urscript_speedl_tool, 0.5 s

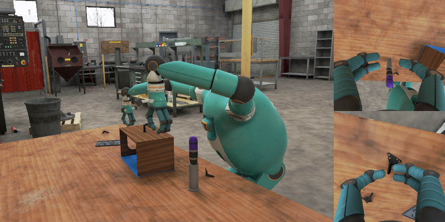R -284 517 2038, 0 100 0, 70 0 -72, 14, tips 0 -17 129, 12 15 130, -12 15 130. L -41 288 1037, 0 100 1, -52 0 85, 37, tips 0 28 130, 12 -27 131, -12 -27 131. Base. Camera 1319, -1 20 98, 100 3 0

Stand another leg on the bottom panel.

speedl(in_tool([0.000, -0.001, 0.048, 0.00, 0.00, 0.00]), a=5) # right
rq_move(226) # right
set_thumb([0.000, 0.000, 0.000]) # right
set_index([0.000, 0.000, 0.000]) # right
set_middle([0.000, 0.000, 0.000]) # right
speedl(in_tool([0.000, 0.000, 0.000, 0.00, 0.00, 0.00]), a=5) # left
rq_move(179) # left
set_thumb([0.000, 0.000, 0.000]) # left
set_index([0.000, 0.000, 0.000]) # left
set_middle([0.000, 0.000, 0.000]) # left
set_base([0.000, 0.000, 0.000])
